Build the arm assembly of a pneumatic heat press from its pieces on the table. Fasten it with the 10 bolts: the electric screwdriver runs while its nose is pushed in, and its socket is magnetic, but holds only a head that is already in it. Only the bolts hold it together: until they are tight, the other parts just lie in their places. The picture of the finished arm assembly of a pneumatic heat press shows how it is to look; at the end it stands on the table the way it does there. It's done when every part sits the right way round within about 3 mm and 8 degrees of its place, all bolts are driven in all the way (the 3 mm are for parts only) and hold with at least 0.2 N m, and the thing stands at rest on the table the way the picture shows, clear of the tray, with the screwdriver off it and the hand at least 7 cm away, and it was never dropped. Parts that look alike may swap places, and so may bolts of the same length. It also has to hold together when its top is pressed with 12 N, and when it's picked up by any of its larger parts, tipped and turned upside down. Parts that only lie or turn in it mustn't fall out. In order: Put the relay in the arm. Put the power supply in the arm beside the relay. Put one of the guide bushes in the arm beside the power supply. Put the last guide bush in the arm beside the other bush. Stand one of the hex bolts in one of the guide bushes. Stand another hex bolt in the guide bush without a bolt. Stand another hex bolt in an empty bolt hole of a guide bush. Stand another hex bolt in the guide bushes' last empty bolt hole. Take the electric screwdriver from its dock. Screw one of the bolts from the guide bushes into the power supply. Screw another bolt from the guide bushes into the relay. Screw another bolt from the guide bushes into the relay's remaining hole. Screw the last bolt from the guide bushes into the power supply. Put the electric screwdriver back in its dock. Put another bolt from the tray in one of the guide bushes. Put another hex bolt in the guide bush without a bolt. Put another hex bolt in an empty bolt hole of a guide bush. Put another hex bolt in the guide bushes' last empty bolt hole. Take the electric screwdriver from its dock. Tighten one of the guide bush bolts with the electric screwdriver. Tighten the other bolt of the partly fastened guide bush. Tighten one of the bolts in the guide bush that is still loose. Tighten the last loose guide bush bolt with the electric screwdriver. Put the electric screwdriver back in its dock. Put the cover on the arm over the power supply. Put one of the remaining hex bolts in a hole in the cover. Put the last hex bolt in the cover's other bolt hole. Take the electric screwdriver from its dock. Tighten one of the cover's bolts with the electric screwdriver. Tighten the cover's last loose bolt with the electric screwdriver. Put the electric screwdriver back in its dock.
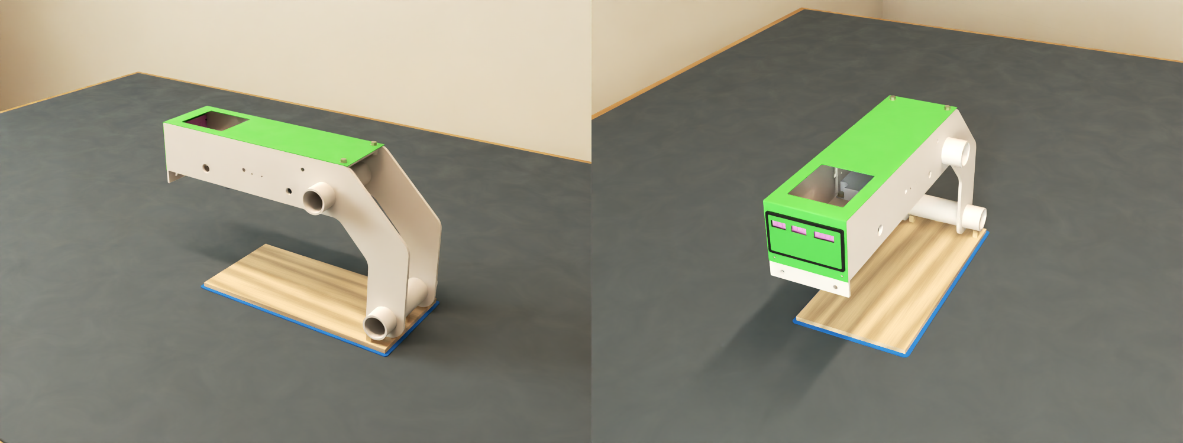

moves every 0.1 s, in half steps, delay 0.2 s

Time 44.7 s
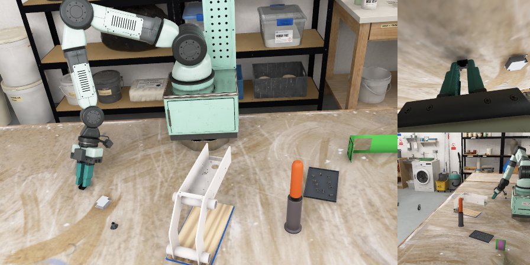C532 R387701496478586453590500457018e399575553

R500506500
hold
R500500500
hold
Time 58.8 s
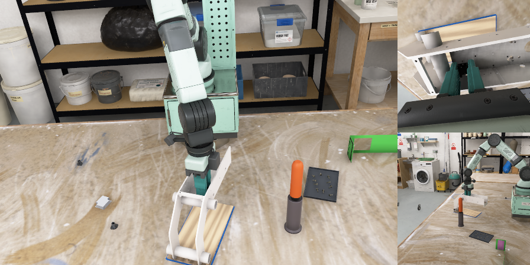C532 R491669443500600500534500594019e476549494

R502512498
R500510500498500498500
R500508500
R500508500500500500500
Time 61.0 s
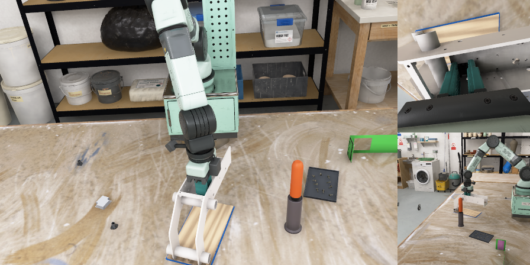C532 R491673442501600500534500594028e476552492

hold
hold
R500498500
R498486500
R498472500
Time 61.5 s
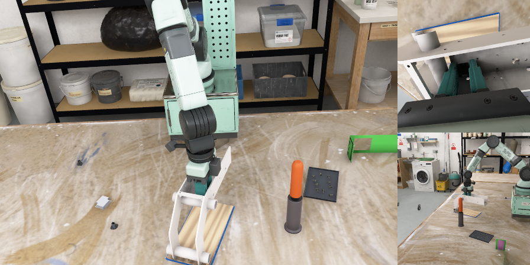C532 R491673442501600500534500594024e476552492

R498466500
R498466502
R500478502
hold
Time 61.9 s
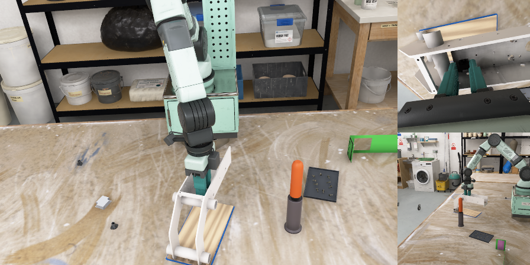C532 R491667442501600500534500594024e475548496

R500500500
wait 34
R500498500
R498480500
R496458502500500500506
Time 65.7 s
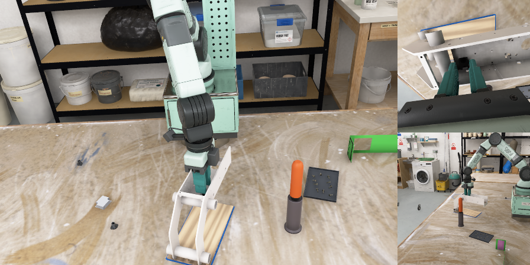C532 R491666442501600500534500594024e475547496

R479444508
R457446518500502500513
R434474528500504500500
R415508534500504500506
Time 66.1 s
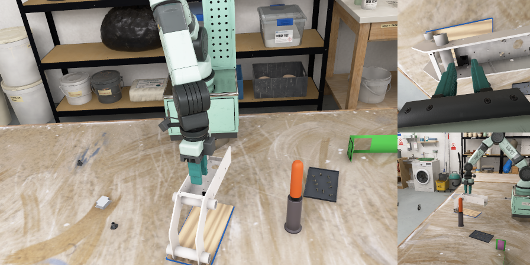C532 R486655444500600500535500594037e473541503

R409532536502504500500
R407540538502504500506
R413544536500502500500
R411548536500502500505
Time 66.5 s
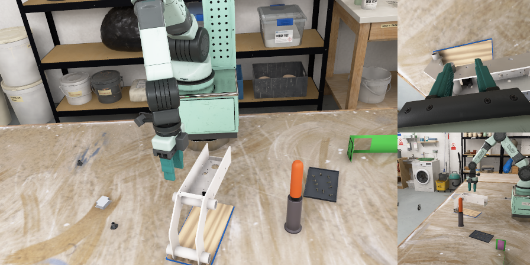C532 R468660452501600500538500593049e463540506

R415546536500502500500
R413548538500504502505
R411548538
R413548536500502500506
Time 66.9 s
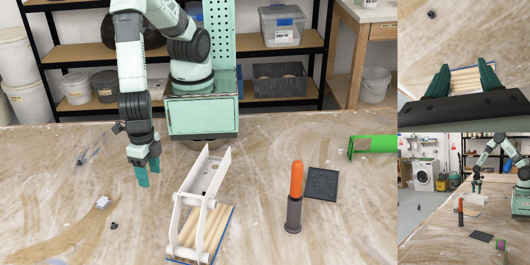C532 R449670460501600500539500592058e452545506

R413548534500502500500
R413548536500504500505
R413546536
R413546538500504502505
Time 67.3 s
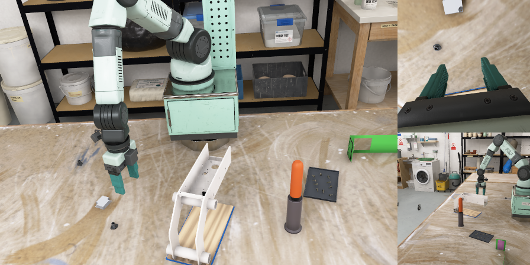C532 R430681467501600500541500591069e439552508

R415546534
R420544531
R440546523500502500500
R473544510
